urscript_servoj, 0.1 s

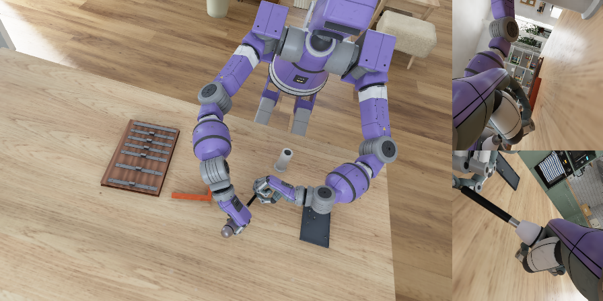R joints 102 22 -54 51 83 -59 -67, 729 -111 31, 34 -3 -94, 25 97 6, 0, tips 36 64 102, 20 37 69, 5 36 69, -9 32 63. L joints 93 25 -69 70 135 -50 -122, 587 -69 27, 37 -66 -66, 51 73 -45, 0, tips 18 -40 106, 20 -52 108, 6 -45 63, -10 -43 56. Torso joints 290. Base. Camera 1077 -156 902, -59 -5 -81, -26 96 13
servoj([1.7858, 0.3865, -0.9432, 0.8933, 1.4426, -1.0312, -1.1686]) # right
rq_move(255) # right
set_thumb([0.036, 0.064, 0.102]) # right
set_index([0.020, 0.037, 0.069]) # right
set_middle([0.005, 0.036, 0.069]) # right
set_ring([-0.009, 0.032, 0.063]) # right
servoj([1.6296, 0.4345, -1.2044, 1.2177, 2.3645, -0.8789, -2.1247]) # left
rq_move(255) # left
set_thumb([0.018, -0.040, 0.106]) # left
set_index([0.020, -0.052, 0.108]) # left
set_middle([0.006, -0.045, 0.063]) # left
set_ring([-0.010, -0.043, 0.056]) # left
set_torso([0.290])
set_base([0.000, 0.000, 0.0000])

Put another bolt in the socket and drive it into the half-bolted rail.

servoj([1.7871, 0.3872, -0.9432, 0.8948, 1.4431, -1.0336, -1.1666]) # right
set_thumb([0.035, 0.066, 0.101]) # right
set_index([0.021, 0.046, 0.056]) # right
set_middle([0.005, 0.043, 0.059]) # right
set_ring([-0.010, 0.042, 0.055]) # right
servoj([1.6775, 0.4010, -1.2344, 1.1458, 2.3635, -0.9530, -2.0681]) # left
set_thumb([0.020, -0.050, 0.100]) # left
set_index([0.021, -0.042, 0.101]) # left
set_middle([0.006, -0.045, 0.062]) # left
set_ring([-0.010, -0.042, 0.056]) # left
